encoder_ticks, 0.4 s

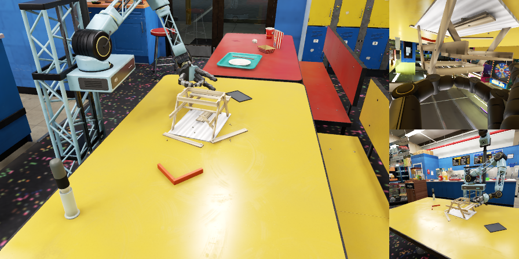R joints -72 57 -27 119 -46 64 66, 513 151 151, 35 -91 -22, 93 37 -4, 0, tips 0 -13 158, 30 111 167, 0 10 160, -30 111 168. Torso joints 509. Base. Camera 729 -1325 729, -13 86 -49, 99 14 -1
1225,2699,1735,3397,1523,2778,2800,0,0,-13,158,30,111,167,0,10,160,-30,111,168,509,0,0,2048

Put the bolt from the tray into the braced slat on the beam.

1203,2757,1731,3410,1510,2768,2872,0,0,-11,157,30,111,167,0,8,159,-30,111,168,509,0,0,2048
